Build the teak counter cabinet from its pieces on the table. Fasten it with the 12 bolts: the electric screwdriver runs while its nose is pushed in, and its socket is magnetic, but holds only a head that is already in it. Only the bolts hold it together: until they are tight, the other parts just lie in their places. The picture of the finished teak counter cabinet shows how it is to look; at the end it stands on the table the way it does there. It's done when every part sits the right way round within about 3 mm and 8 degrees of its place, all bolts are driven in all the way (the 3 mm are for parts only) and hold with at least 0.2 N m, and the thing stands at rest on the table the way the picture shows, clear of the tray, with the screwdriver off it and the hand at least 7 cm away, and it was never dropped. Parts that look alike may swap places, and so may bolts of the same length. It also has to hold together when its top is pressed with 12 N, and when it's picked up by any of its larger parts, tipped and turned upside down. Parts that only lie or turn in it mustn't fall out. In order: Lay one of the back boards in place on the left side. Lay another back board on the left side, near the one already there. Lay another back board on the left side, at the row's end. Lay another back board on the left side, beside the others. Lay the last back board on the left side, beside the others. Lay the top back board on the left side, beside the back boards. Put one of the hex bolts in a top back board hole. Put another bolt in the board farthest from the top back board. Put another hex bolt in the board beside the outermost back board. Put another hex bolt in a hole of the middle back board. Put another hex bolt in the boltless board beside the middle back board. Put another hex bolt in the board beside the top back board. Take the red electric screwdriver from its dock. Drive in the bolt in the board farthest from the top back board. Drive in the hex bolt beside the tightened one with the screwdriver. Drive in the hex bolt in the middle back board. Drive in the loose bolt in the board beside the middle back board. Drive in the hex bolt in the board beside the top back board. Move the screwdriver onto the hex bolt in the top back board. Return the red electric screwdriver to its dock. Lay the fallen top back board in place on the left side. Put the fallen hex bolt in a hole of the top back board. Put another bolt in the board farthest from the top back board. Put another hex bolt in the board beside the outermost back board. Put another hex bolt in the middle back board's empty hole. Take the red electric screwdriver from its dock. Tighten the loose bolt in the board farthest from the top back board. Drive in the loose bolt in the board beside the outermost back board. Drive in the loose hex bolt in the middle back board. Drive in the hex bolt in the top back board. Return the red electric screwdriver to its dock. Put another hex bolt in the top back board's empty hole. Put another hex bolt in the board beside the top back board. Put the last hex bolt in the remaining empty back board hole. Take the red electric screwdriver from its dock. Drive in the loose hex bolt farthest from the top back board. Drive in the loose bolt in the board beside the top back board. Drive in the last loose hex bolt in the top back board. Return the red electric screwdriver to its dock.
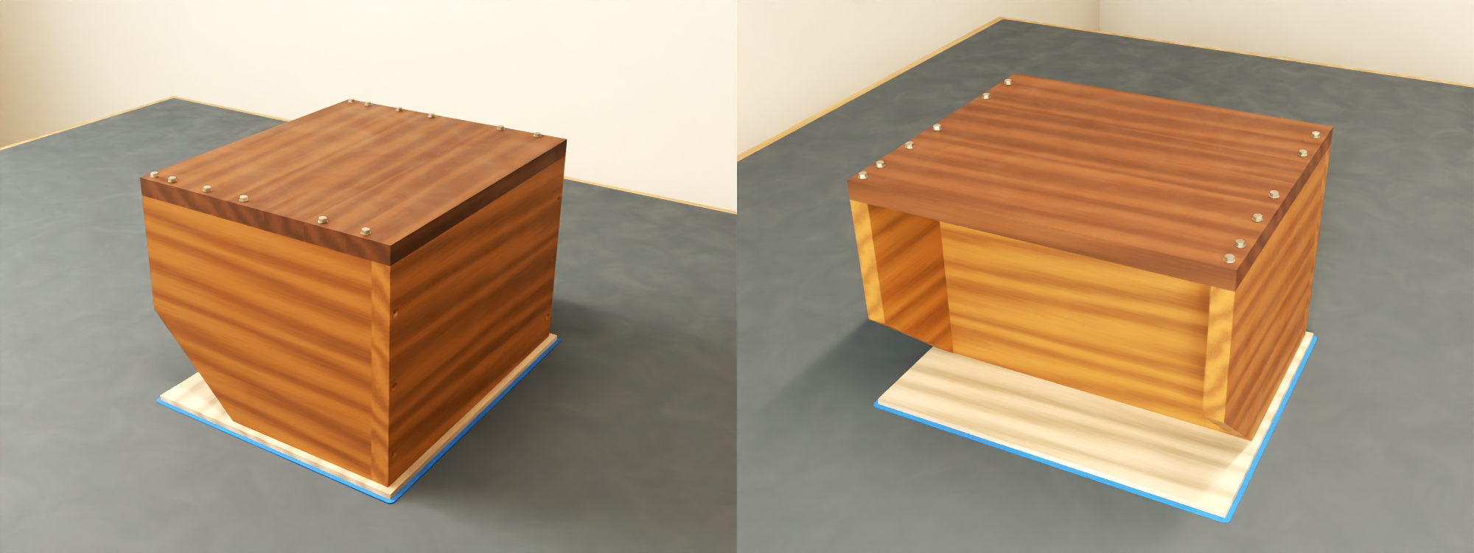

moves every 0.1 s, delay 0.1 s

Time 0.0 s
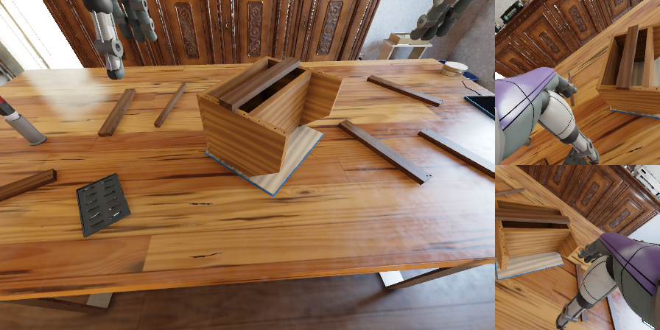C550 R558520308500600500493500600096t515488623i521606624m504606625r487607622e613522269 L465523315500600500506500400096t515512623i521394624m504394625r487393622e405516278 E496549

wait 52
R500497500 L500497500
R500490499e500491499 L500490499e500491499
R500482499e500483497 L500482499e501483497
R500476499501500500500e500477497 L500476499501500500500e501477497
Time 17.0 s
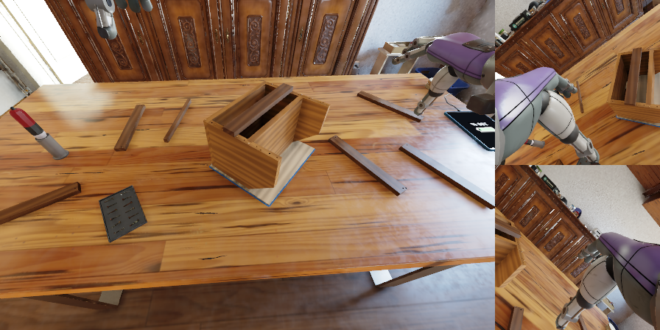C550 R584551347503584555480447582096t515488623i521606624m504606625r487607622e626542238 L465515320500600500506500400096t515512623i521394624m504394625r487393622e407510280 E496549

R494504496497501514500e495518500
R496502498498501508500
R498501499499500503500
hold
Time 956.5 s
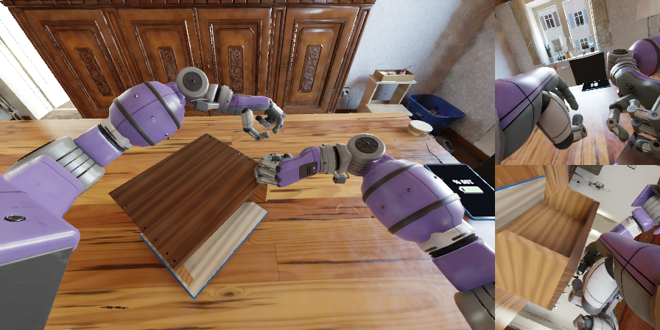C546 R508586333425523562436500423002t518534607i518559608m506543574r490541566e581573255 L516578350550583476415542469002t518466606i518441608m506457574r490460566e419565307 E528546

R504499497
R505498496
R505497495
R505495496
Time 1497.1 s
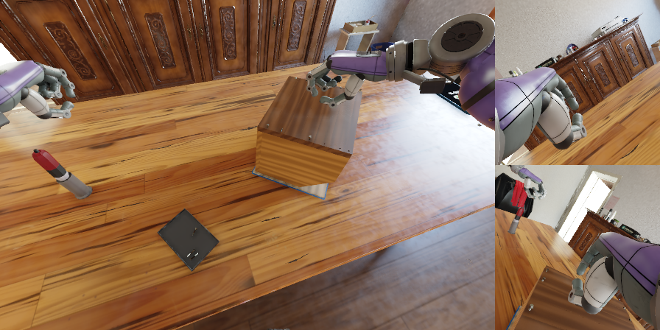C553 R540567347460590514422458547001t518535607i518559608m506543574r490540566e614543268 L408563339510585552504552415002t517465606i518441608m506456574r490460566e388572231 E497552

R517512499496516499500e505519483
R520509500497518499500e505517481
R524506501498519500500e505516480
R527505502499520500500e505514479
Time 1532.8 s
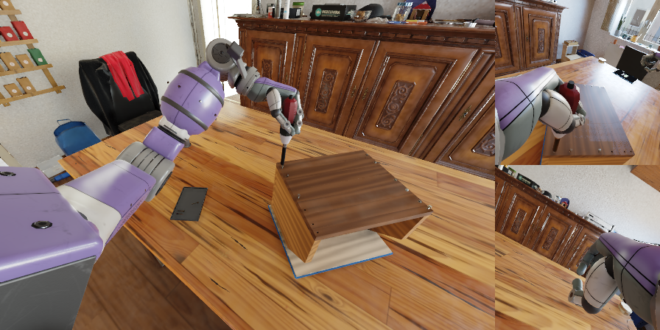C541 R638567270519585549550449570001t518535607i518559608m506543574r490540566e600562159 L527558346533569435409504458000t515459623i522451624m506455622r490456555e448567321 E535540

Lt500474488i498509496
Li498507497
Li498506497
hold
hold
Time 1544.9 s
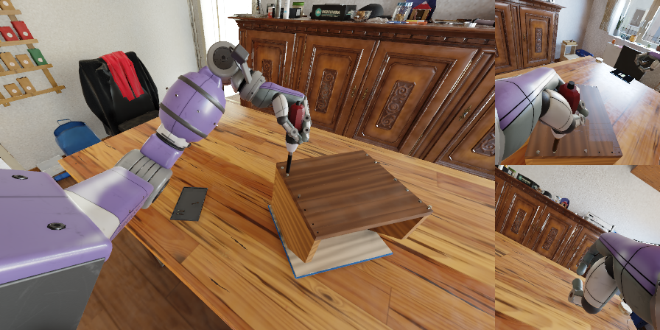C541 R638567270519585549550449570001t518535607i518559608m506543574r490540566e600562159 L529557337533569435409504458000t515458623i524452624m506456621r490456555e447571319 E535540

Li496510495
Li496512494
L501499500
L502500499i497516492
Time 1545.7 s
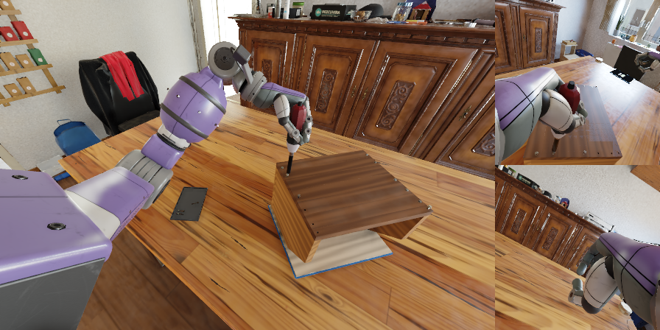C541 R638567270519585549550449570001t518535607i518559608m506543574r490540566e600562159 L530558337533569435409504458000t515459623i523453624m506456621r490456555e447571319 E535540

Li497510495
Li497513494
Lt498474487
Li497511495
Li497509496
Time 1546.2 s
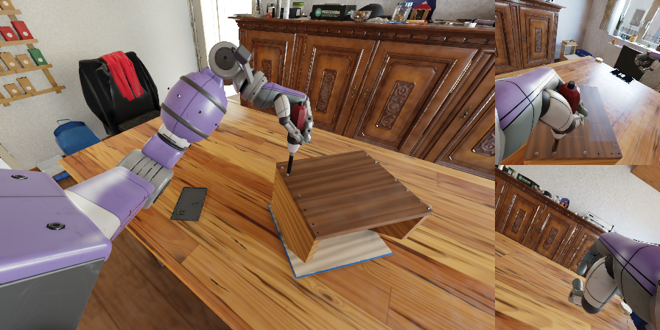C541 R638567270519585549550449570001t518535607i518559608m506543574r490540566e600562159 L530557337533569435409504458000t515459623i524452624m506456621r490456555e447571319 E535540

Li496508497
Li496506497
Lt498474488i496509496
Li496513494
Li496512494
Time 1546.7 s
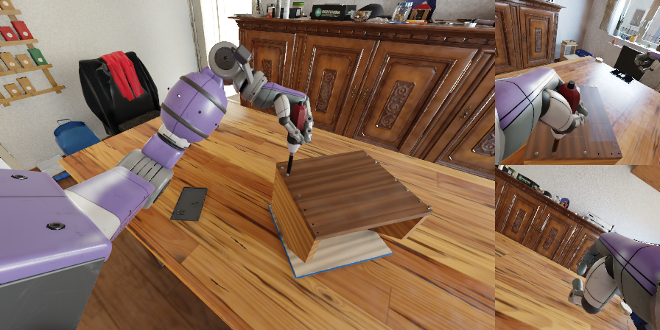C541 R638567270519585549550449570001t518535607i518559608m506543574r490540566e600562159 L530557337533569435409504458000t515458623i524451625m506456621r490456555e447571319 E535540

Li496510495
hold
Li497513494
Li496511495
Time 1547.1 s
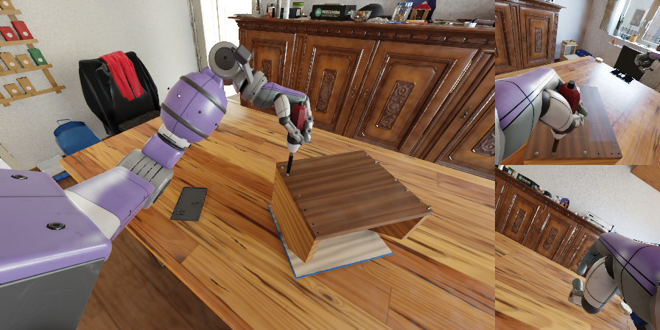C541 R638567270519585549550449570001t518535607i518559608m506543574r490540566e600562159 L530557337533569435409504458000t515458623i523452624m506456621r490456555e447571319 E535540

Li497515493
Li499521488
Li498520489
Lt498473487i497514493
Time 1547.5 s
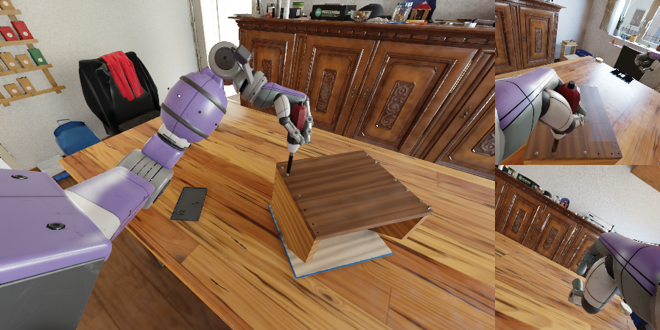C541 R638567270519585549550449570001t518535607i518559608m506543574r490540566e600562159 L530557337533569435409504458000t515459623i522452624m506456621r490456555e447571319 E535540

Li497510496
Li497508497
Li497510495
Li497515492
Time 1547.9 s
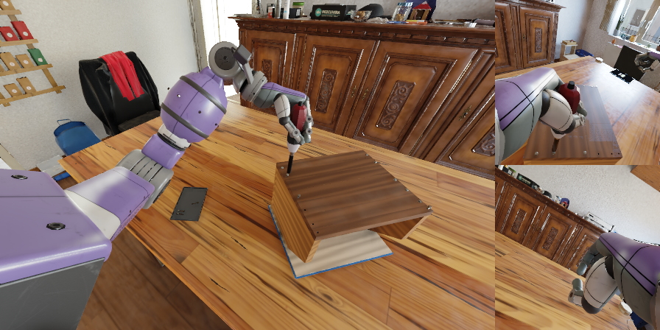C541 R638567270519585549550449570001t518535607i518559608m506543574r490540566e600562159 L530557337533569435409504458000t515459623i523451625m506456621r490456555e447571319 E535540

Li496512494
Li497508496
Li497513494
Li497514493
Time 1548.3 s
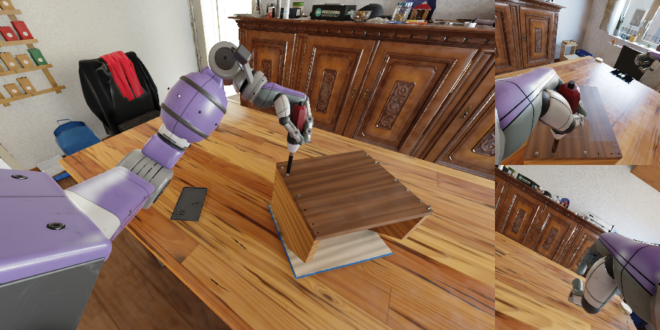C541 R638567270519585549550449570001t518535607i518559608m506543574r490540566e600562159 L530557337533569435409504458000t515459623i523452624m506456621r490456555e447571319 E535540

L499500499i497510495
Li497507497
Li497505498
L499499500i496504498
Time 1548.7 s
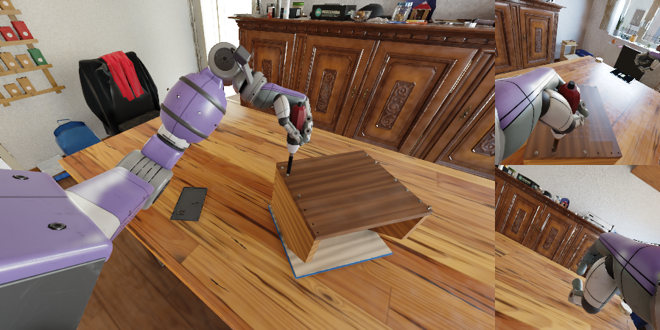C541 R638567270519585549550449570001t518535607i518559608m506543574r490540566e600562159 L530558337533569435409504458000t515459623i525453624m506456621r490456555e447571319 E535540

Li496509496
Li496511495
Li496512494
hold
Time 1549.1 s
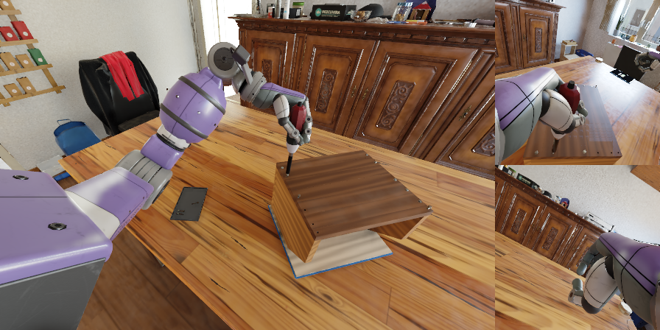C541 R638567270519585549550449570001t518535607i518559608m506543574r490540566e600562159 L530558337533569435409504458000t515458623i523452624m506456621r490456555e447571319 E535540

Li497514493
Li498519490
hold
Li497515492
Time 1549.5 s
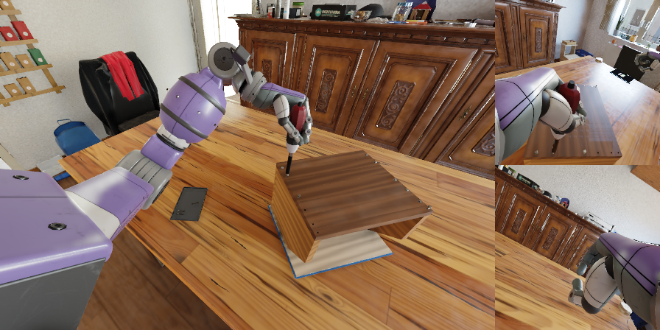C541 R638567270519585549550449570001t518535607i518559608m506543574r490540566e600562159 L530558337533569435409504458000t515459623i522452624m506456621r490456555e447571319 E535540

Li497511495
Li497509496
Li497510495
Lt497473487i497515492
Li497513494
Li497510495
Li497512494
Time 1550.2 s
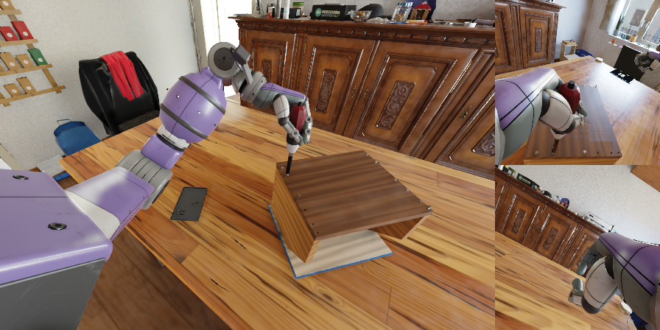C541 R638567270519585549550449570001t518535607i518559608m506543574r490540566e600562159 L530558337533569435409504458000t515459623i521451624m506456621r490456555e447571319 E535540

Li497516492
Li497508496
Li497505498
Li497507497
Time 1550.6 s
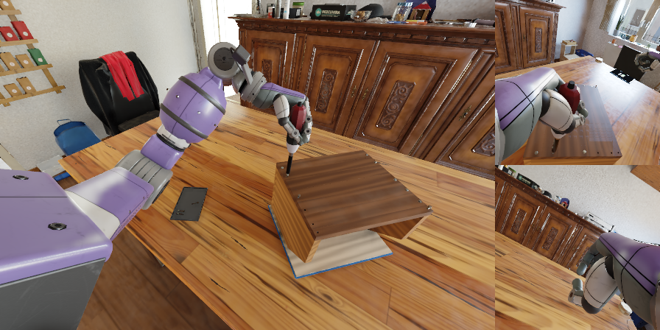C541 R638567270519585549550449570001t518535607i518559608m506543574r490540566e600562159 L530558337533569435409504458000t515459623i524453624m506456621r490456555e447571319 E535540

hold
Lt497474487i496510495
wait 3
L500500500
L501501500
L501502500
L501503500
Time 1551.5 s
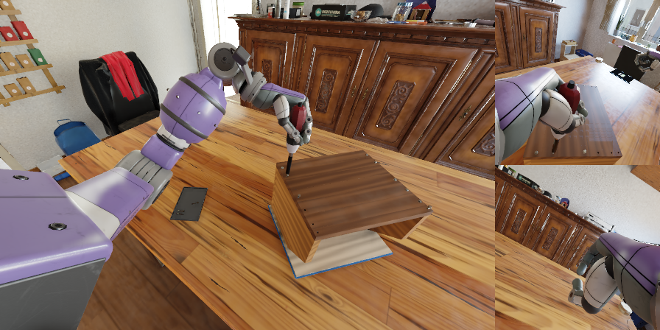C541 R638567270519585549550449570001t518535607i518559608m506543574r490540566e600562159 L530558337533569435409504458000t515458623i524452624m506456621r490456555e447571319 E535540

L500504500
L500505500
L500506500
hold
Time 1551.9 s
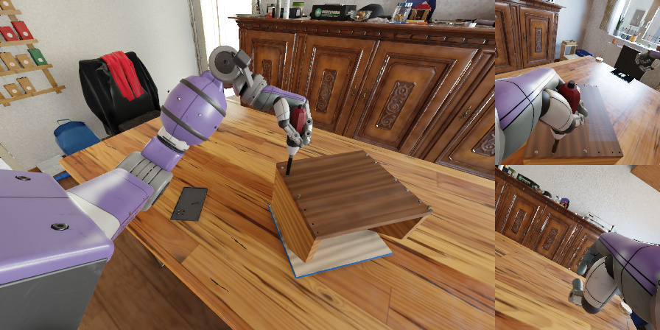C541 R638567270519585549550449570001t518535607i518559608m506543574r490540566e600562159 L530559337533569436409504458000t515458623i524452624m506456621r490456555e447572319 E535540

L500505500
Lm498516487
hold
hold
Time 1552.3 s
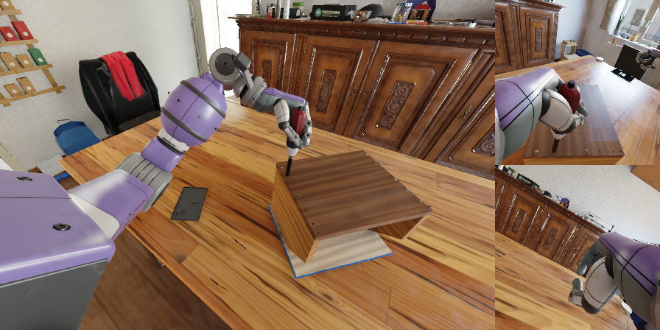C541 R638567270519585549550449570001t518535607i518559608m506543574r490540566e600562159 L530560337533569436409504458000t515458623i524452624m506456621r490456555e447572319 E535540

hold
L500504500
hold
hold
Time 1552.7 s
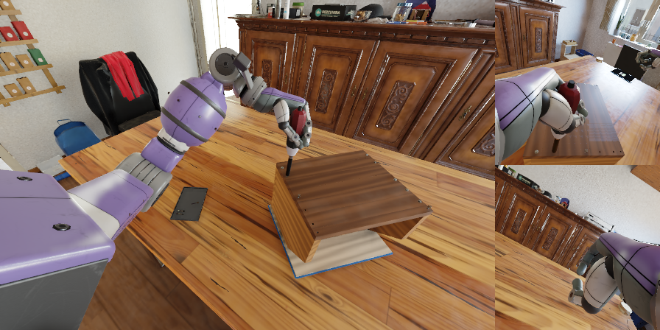C541 R638567270519585549550449570001t518535607i518559608m506543574r490540566e600562159 L530560337533569436409504458000t515458623i524452624m506456621r490456555e447572319 E535540

hold
L500504500
hold
L500504500
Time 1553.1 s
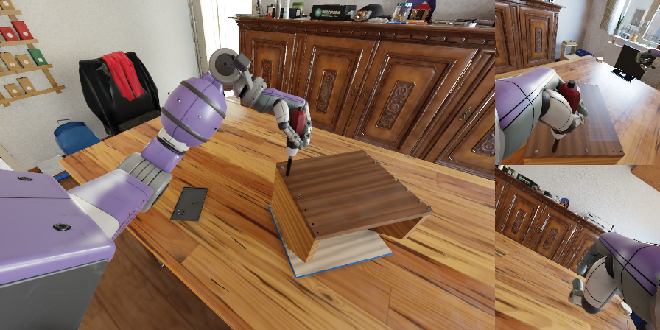C541 R638567270519585549550449570001t518535607i518559608m506543574r490540566e600562159 L530560337533569436409504458000t515458623i524452624m506456621r490456555e447572319 E535540

hold
hold
L500504500
hold
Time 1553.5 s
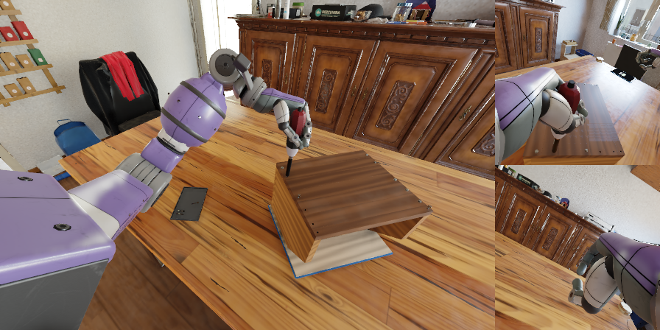C541 R638567270519585549550449570001t518535607i518559608m506543574r490540566e600562159 L530560337533569436409504458000t515458623i524452624m506456621r490456555e447572319 E535540

L500504500
hold
hold
hold
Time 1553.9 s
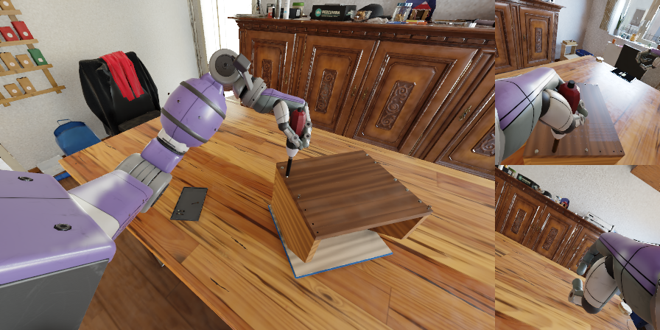C541 R638567270519585549550449570001t518535607i518559608m506543574r490540566e600562159 L530561337533569436409504458000t515458623i524452624m506456621r490456555e447572319 E535540

L500504500
hold
hold
L500505500
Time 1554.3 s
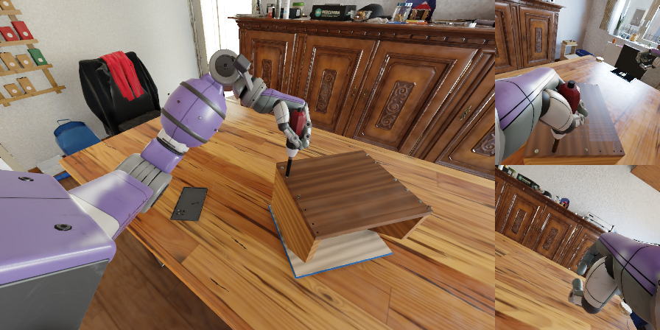C541 R638567270519585549550449570001t518535607i518559608m506543574r490540566e600562159 L530561337533569436409504458000t515458623i524452624m506456621r490456555e446572318 E535540

hold
hold
hold
hold
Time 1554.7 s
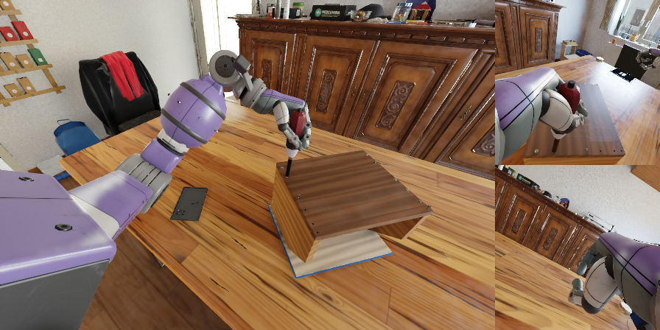C541 R638567270519585549550449570001t518535607i518559608m506543574r490540566e600562159 L530561337533569436409504458000t515458623i524452624m506456621r490456555e446573318 E535540

hold
hold
L500504500
hold
